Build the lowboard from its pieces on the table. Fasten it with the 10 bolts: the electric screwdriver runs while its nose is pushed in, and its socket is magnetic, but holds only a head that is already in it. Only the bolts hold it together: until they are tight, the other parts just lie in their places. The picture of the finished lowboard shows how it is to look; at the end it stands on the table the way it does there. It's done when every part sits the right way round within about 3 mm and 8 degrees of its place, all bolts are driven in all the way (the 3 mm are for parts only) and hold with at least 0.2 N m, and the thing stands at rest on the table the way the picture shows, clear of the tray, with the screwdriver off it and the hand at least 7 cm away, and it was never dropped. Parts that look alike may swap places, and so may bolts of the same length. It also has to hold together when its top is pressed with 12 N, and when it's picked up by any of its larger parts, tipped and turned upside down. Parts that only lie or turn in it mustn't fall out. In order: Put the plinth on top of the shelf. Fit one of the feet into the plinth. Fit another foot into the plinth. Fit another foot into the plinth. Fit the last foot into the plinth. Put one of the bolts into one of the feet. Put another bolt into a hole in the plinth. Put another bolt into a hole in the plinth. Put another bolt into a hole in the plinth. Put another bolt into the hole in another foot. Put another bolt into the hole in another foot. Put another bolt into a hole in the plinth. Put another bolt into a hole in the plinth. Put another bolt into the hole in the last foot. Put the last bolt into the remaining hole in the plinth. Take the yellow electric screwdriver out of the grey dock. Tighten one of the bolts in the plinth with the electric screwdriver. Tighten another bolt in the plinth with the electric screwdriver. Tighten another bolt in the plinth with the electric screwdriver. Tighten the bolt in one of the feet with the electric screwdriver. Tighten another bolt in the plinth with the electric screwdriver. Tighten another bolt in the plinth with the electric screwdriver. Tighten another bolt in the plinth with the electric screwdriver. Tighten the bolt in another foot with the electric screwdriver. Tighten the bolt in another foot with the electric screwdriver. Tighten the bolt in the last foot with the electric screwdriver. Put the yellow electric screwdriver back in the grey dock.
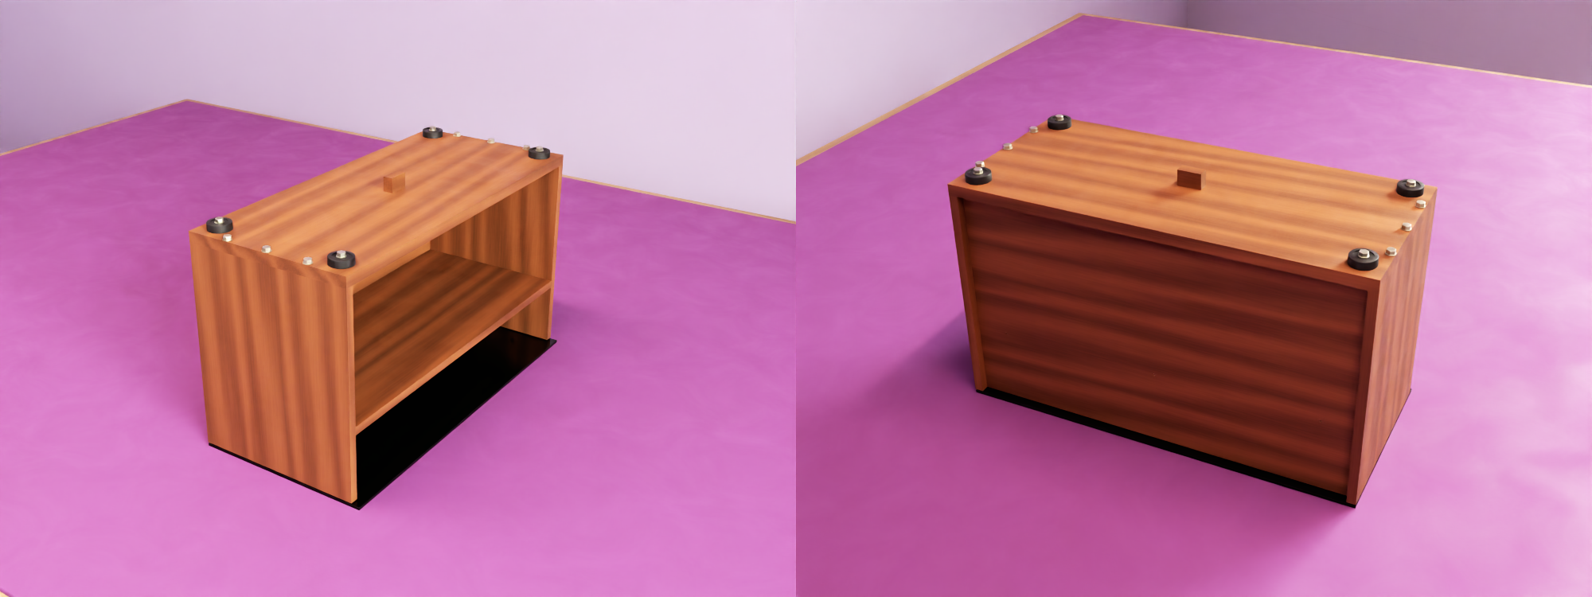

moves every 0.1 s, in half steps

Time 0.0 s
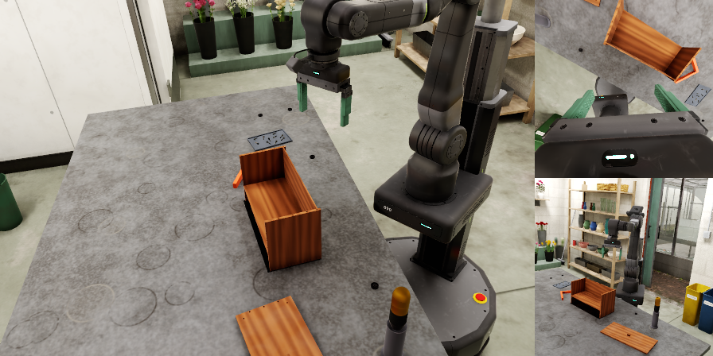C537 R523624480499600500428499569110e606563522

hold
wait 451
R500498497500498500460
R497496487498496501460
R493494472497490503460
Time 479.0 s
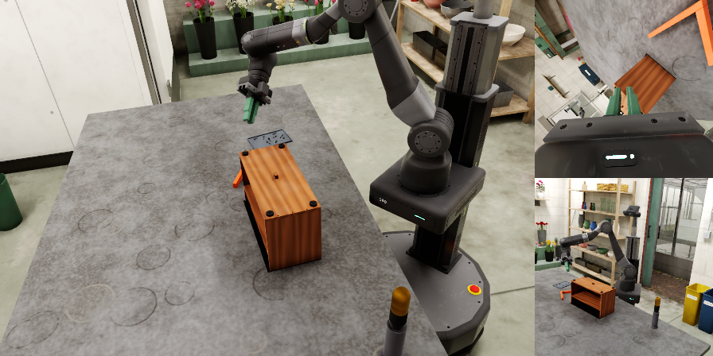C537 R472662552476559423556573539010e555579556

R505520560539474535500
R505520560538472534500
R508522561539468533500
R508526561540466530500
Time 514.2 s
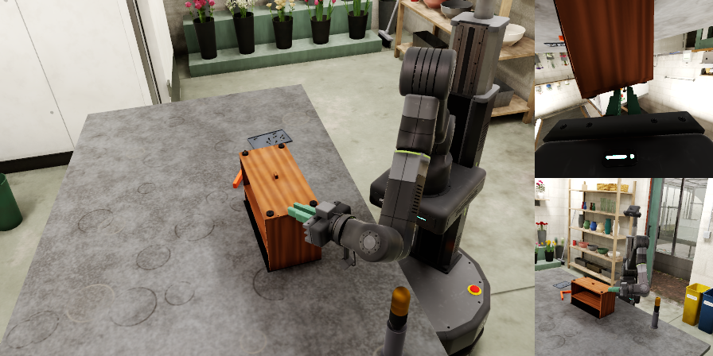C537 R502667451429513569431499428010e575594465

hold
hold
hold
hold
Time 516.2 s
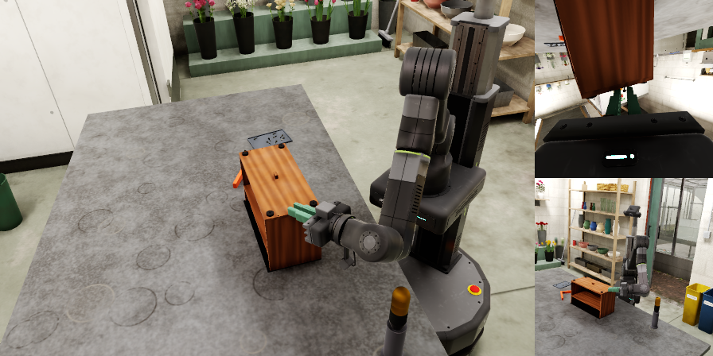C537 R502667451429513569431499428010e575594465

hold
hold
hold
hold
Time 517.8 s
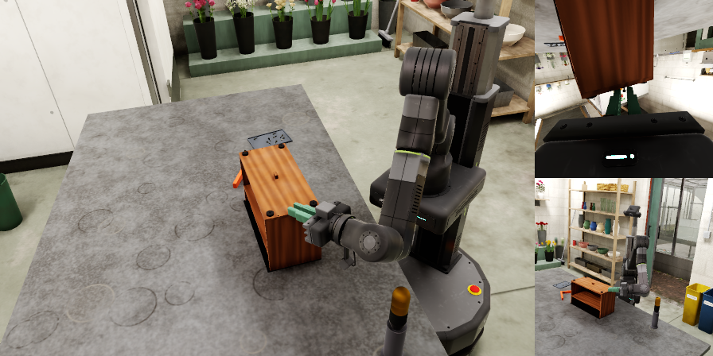C537 R502667451429513569431499428010e575594465

hold
hold
hold
hold
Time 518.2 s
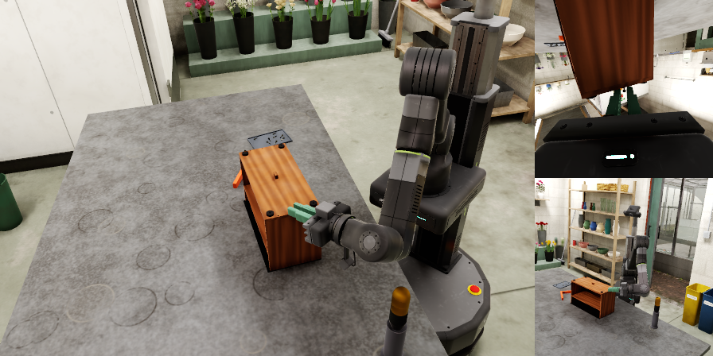C537 R502667451429513569431499428010e575594465

hold
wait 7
R501498502
R503488497
R505478496
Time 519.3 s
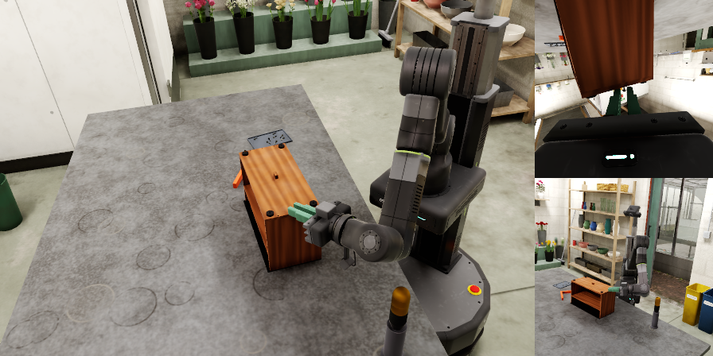C537 R502667451429513569431499428010e575593465

R505472496
R504474499
R503480507496504501500
R501486520488506504500
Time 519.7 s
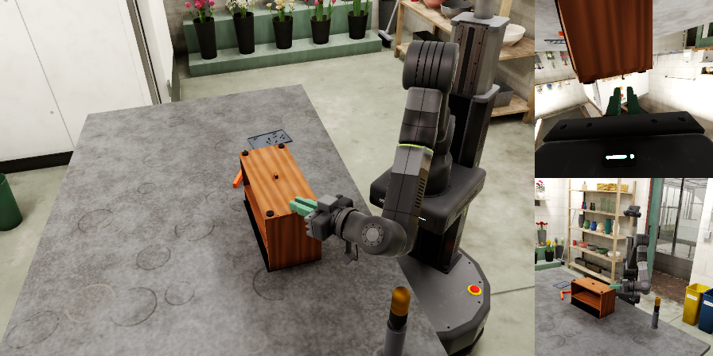C537 R503662450429514569430498429010e576591467

R499482540478510508500
R498478558469516510500
R496476578460522514500
R495478589454528517500
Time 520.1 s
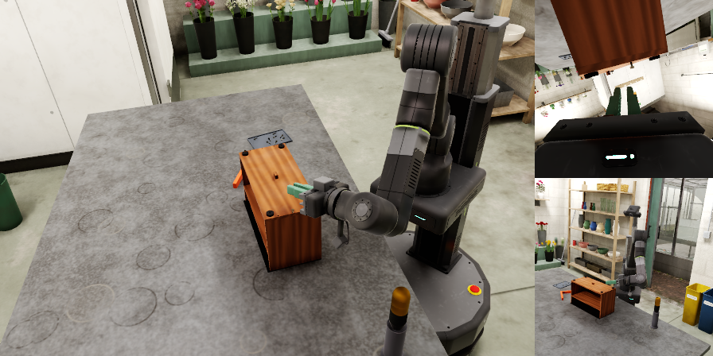C537 R502658462436524573423478440010e577584476

R496480596453532518500
R499484597454534519500
R499490594457536520500
R498494592460538520500
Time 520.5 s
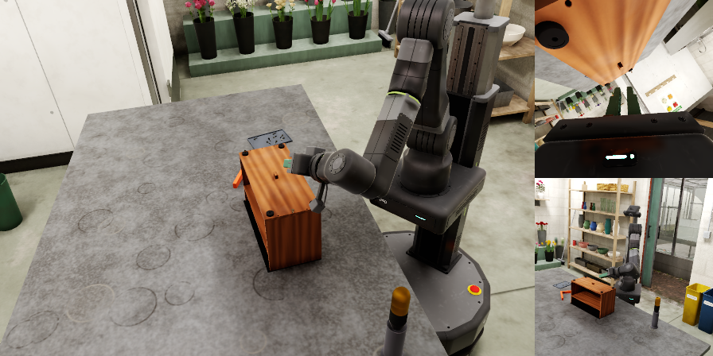C537 R501654482449542575417451472010e578575492

R495496589461542522500
R494496585464542522500
R496500583464542522500
R498504584466544522500
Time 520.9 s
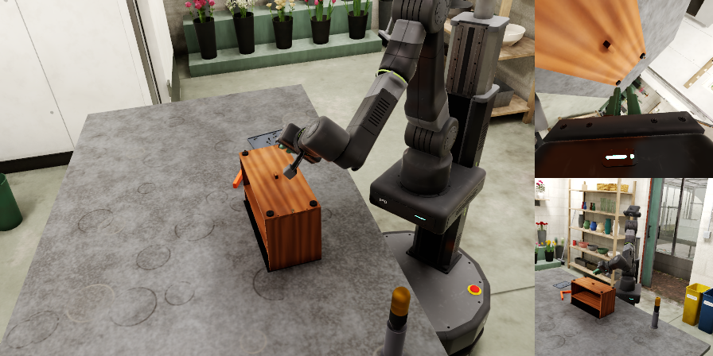C537 R500654500465557574424436513010e579571504

R497506582469546522500
R496508578472548523500
R498512577472548523500
R498514577473548524500
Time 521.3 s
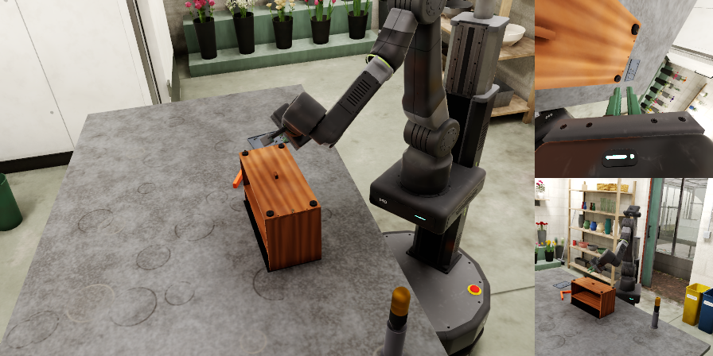C537 R499656517480569570447432551010e579569512

R496510575475548523500
R498508574476550522500
R497510572479552522500
R496514571480552524500
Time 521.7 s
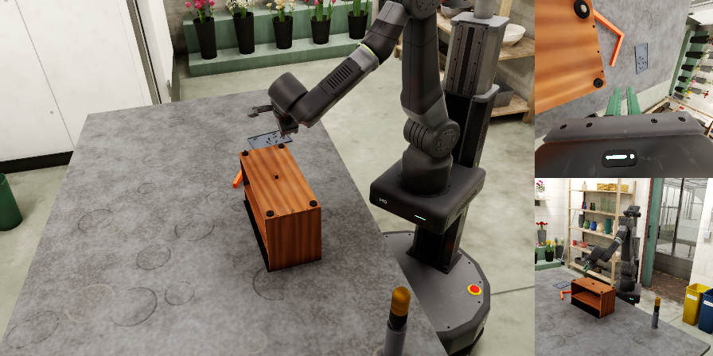C537 R498659533493578562482438576010e578568519

R497518569482552522500
R498520571482552522500
R496524568484552521500
R496526565484554521500
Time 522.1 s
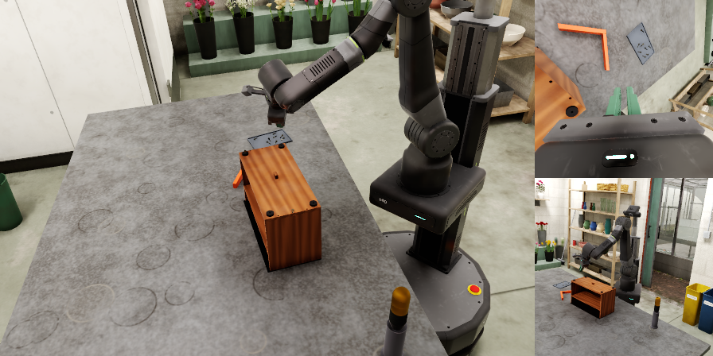C537 R497663548501586552523450583010e575568525

R495526563486554521500
R496524565488554520500
R495526566488554520500
R493528565488554520500
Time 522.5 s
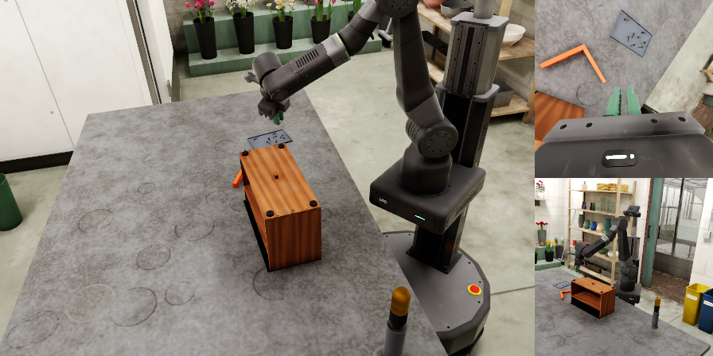C537 R496668561507591542557462573010e569570530

R496532565487556519500
R496534565488556517500
R495534566491556518500
R490536564491556518500
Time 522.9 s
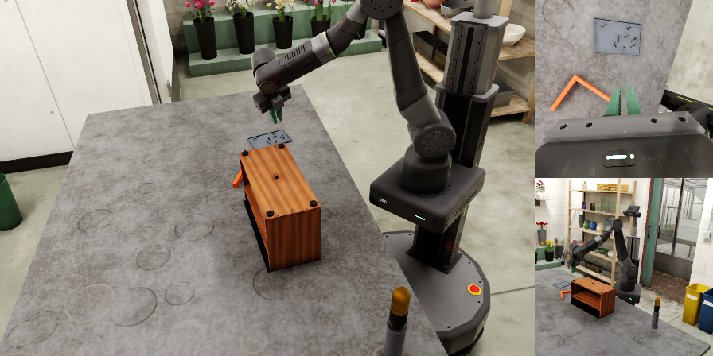C537 R494677577509595528589479541010e563572537

R492538566490556516500
R490542567490556516500
R493544565490556516500
R495548561491556515500
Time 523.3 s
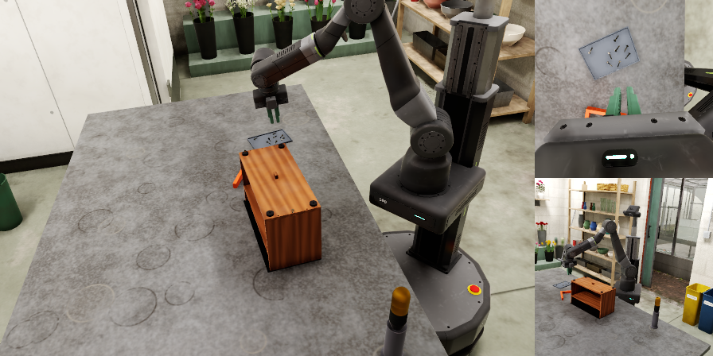C537 R491686591507598517600492502010e555577547

R495552558491556515500
R491556556490558513500
R492562553489558512500
R493564549490556510500
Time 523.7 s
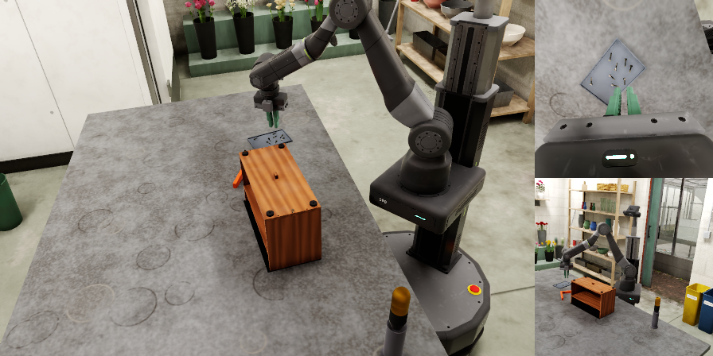C537 R490696602504600508594499465010e548583557

R497558544492548509500
R499548534493538508500
R498538520497520505500
R501530507498506501500
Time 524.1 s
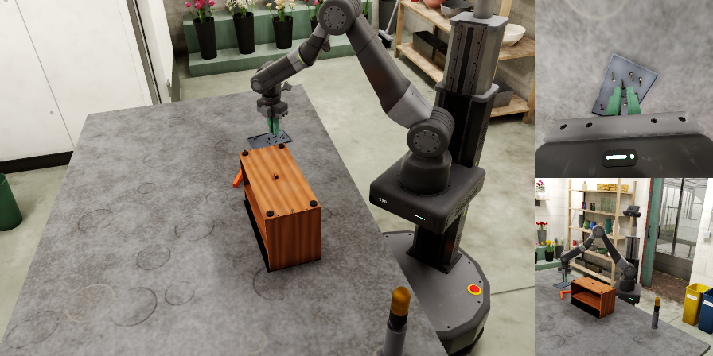C537 R489709611499600501577502437010e543590565

R503516500
R502504499
hold
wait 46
R499502498
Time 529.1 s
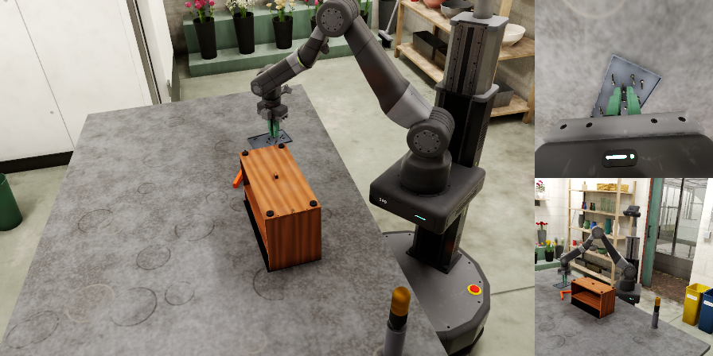C537 R489712611499600501577501437010e542591566

R497506497
R497508497
R499508498
R500506500
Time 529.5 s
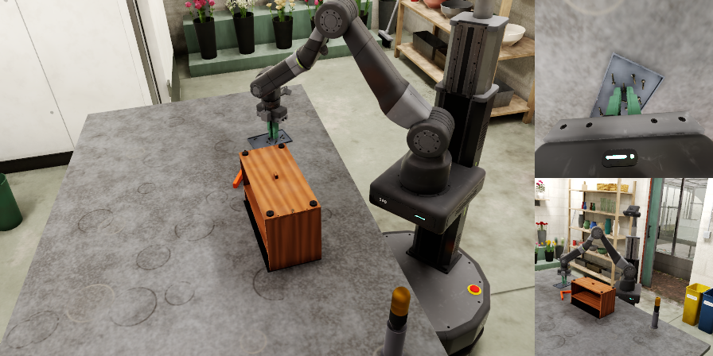C537 R488713611499600501577501437010e541592566

R500504500
R502502499
hold
hold
R502498499500502500490
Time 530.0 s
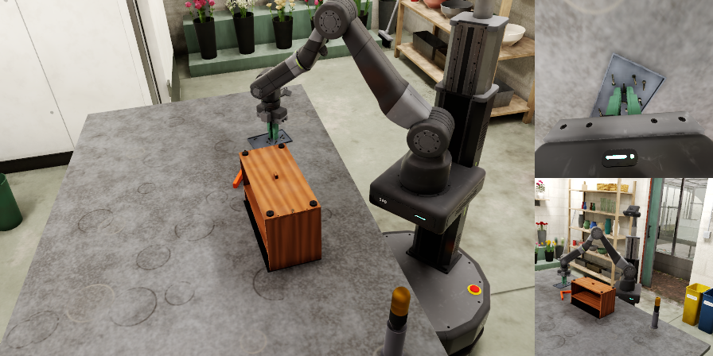C537 R488714611499600501577501437010e540592566

hold
hold
hold
hold
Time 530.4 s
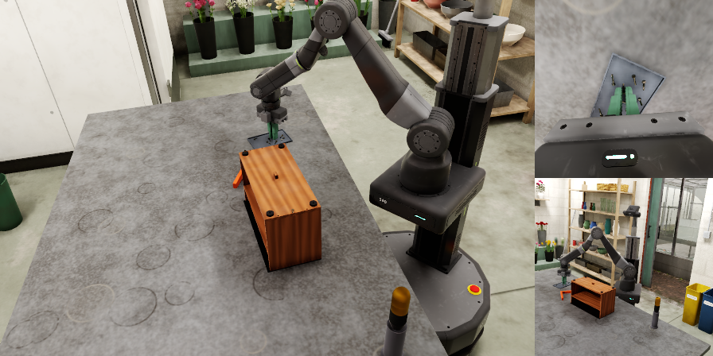C537 R488714611499600501577501436006e540592566

hold
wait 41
R502492499
R502484499
R502478499
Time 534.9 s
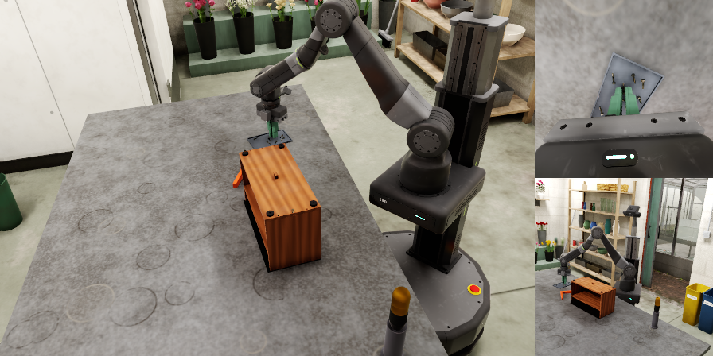C537 R488712611499600501577501436006e541591566

R502478499
R499476496498500501500
R500474490495500504500
R496462480489500509500
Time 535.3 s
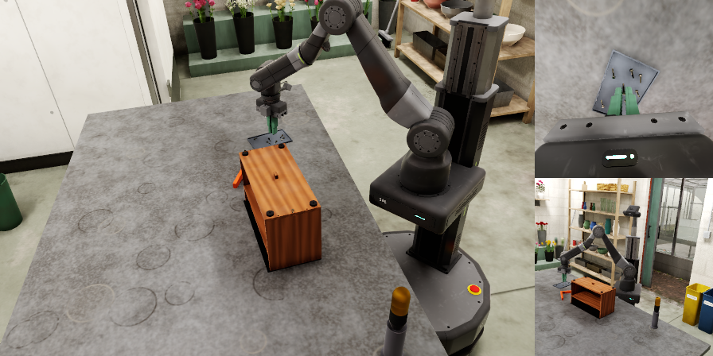C537 R488707610497600498577501436006e543589565

R495446468483500511500
R491428454477498516500
R486420442472496520500
R484416433470492520500
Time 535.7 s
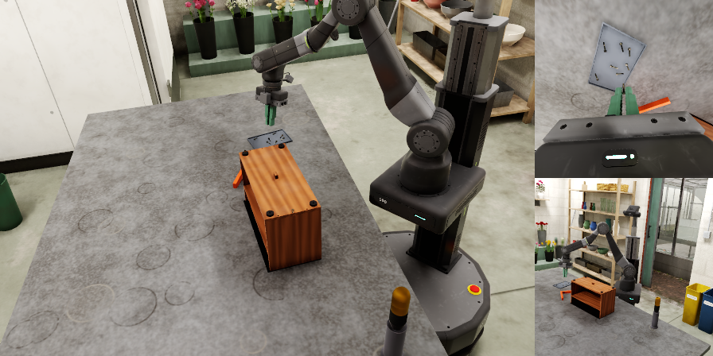C537 R486692599485597482578500437006e552582562

R481418425468490521500
R484426417465488521500
R488432412465484521500
R487436408464482522500
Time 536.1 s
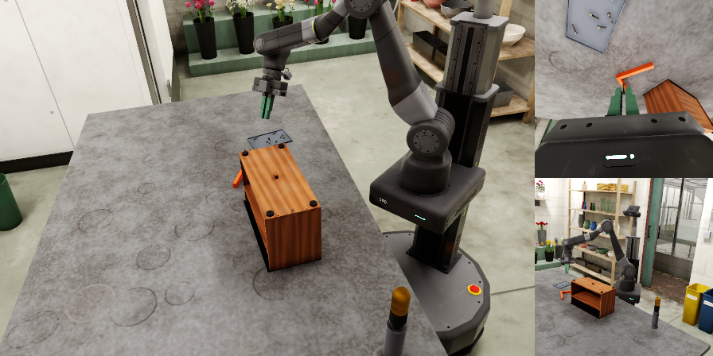C537 R483678585476589461583498444006e559577558

R484438405464480522500
R483442400464478522500
R485448396461478522500
R487456392460476520500
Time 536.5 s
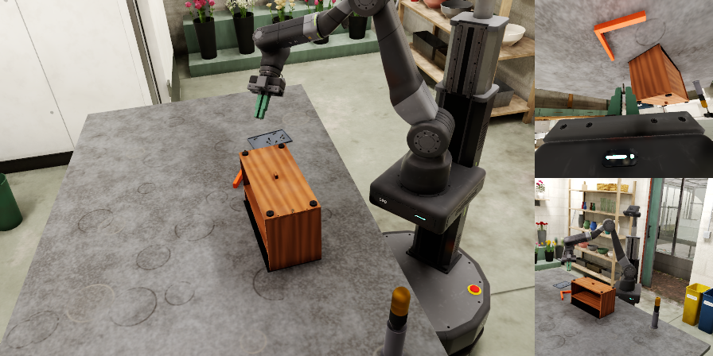C537 R479665561471568432592499460006e562575556

R489462391458476518500
R487468389458476518500
R486476390455474518500
R487486395454476517500
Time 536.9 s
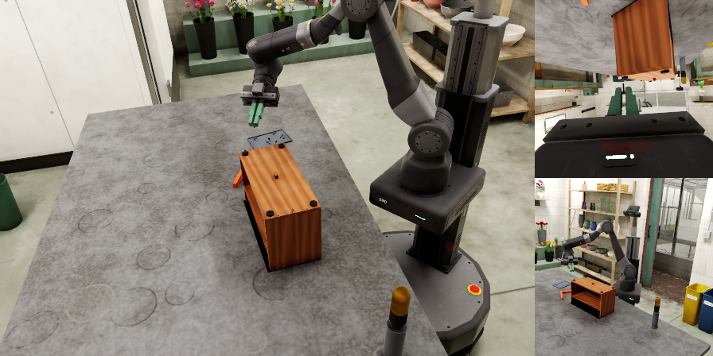C537 R476659538479540411597502477006e556578555

R489494401454478514500
R493506415461482509500
R497520436469486507500
R501526463481492502500
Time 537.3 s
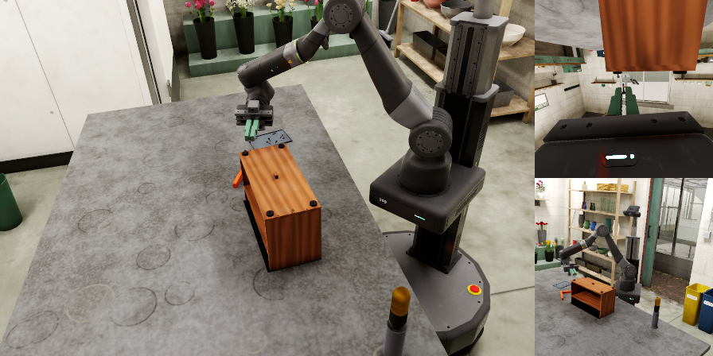C537 R474662522488515402599503488006e545585555

R503524487
R503514497
hold
hold
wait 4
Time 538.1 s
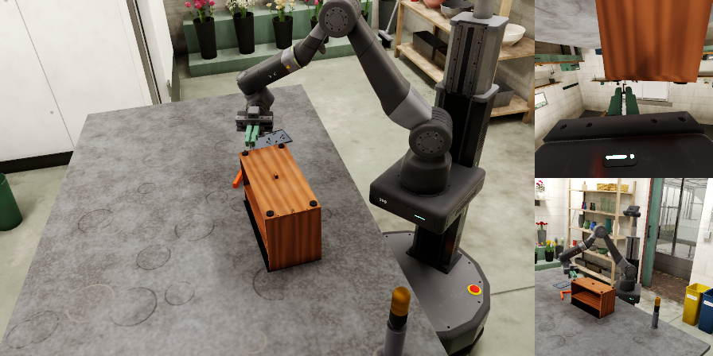C537 R474664521489514402599503489006e542587555

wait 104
R502500499
R502502496
R499504493
R499506493
R500506497
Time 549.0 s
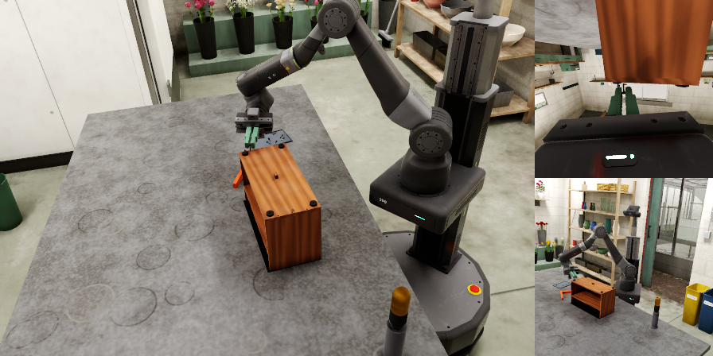C537 R474665521489514402599503489006e541588555

R502504499
hold
R503500497
hold
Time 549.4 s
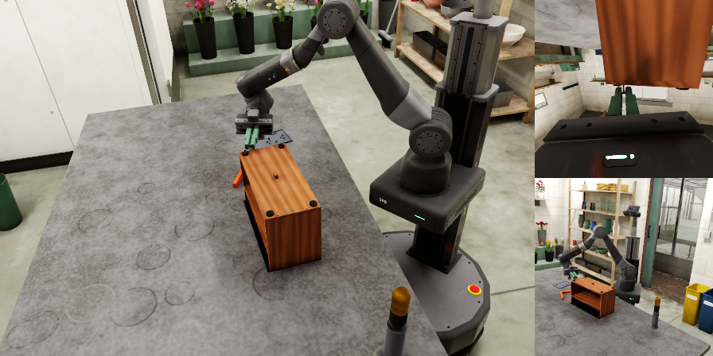C537 R474666520489514402599503489006e540588555

hold
hold
hold
hold
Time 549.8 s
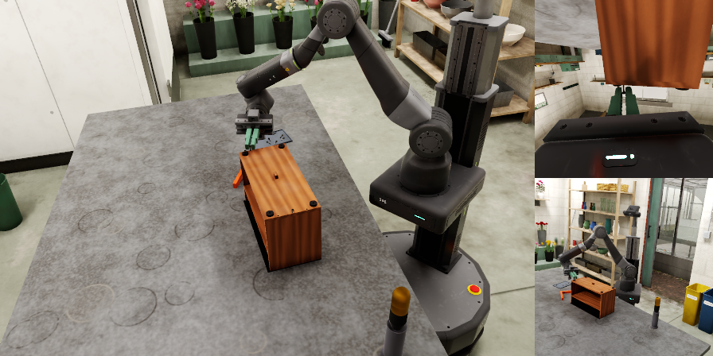C537 R474666520489514402599503489006e541588555

hold
hold
hold
hold
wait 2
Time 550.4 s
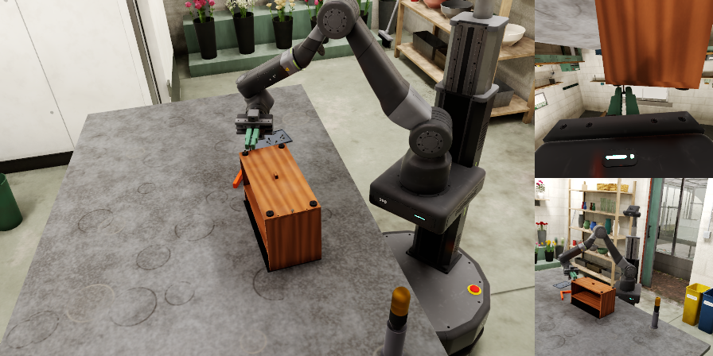C537 R474666520489514402599503489006e541588555

hold
hold
hold
hold
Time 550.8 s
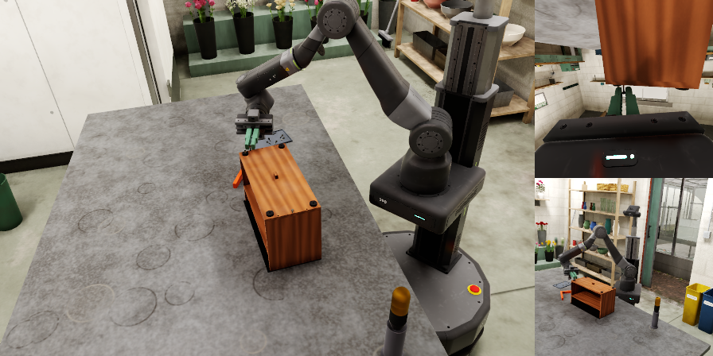C537 R474666520489514402599503489006e541588555

R503500500
R503502500498500501515
R503504500500500500504
hold
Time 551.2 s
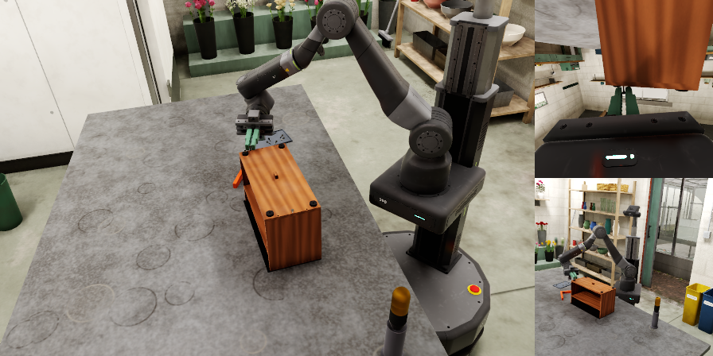C537 R474667520488514402599503489006e540589555

R502498499501500502500
R502498499
hold
hold
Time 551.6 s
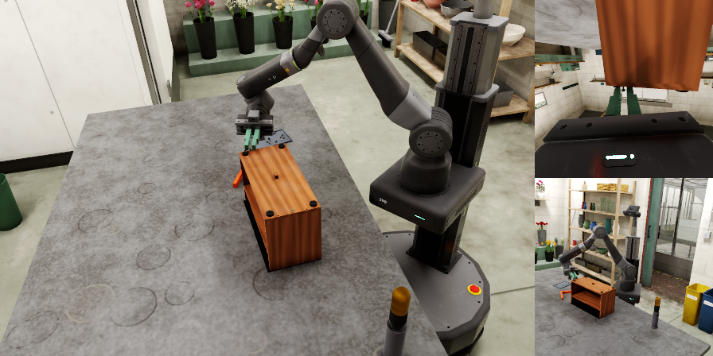C537 R474667520488514402599503489010e540588555

hold
hold
hold
hold
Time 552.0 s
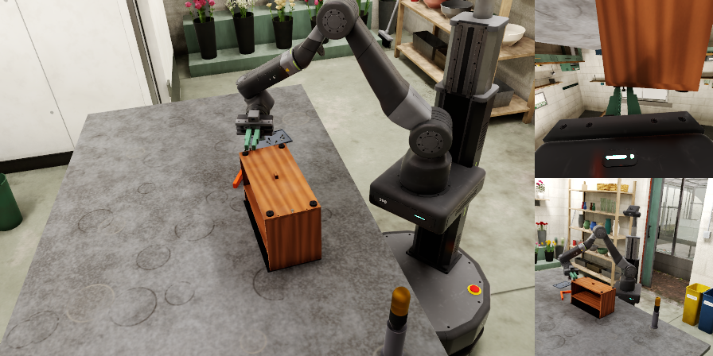C537 R474667520488514402599503489010e540588555

hold
hold
hold
hold
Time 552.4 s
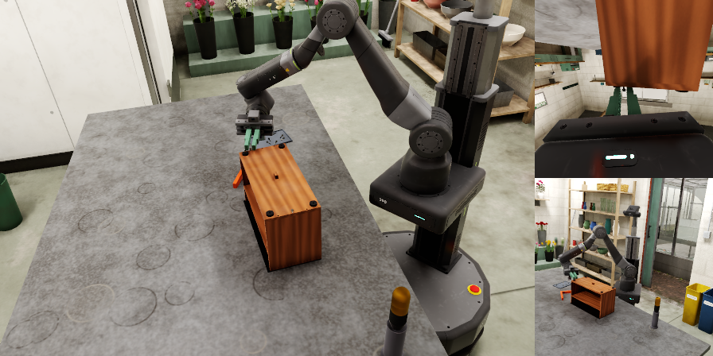C537 R474667520488514402599503489010e540588555

hold
hold
hold
hold
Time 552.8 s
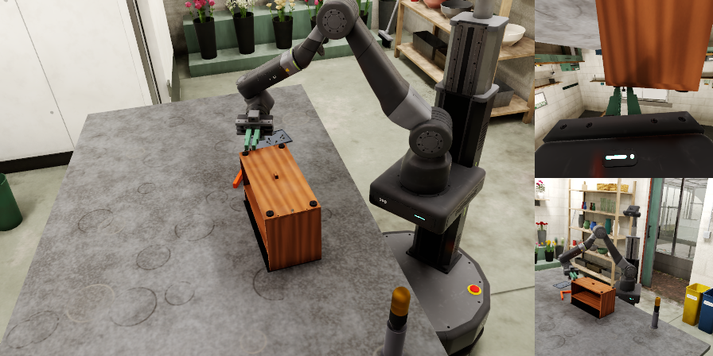C537 R474667520488514402599503489010e540588555

hold
hold
hold
hold
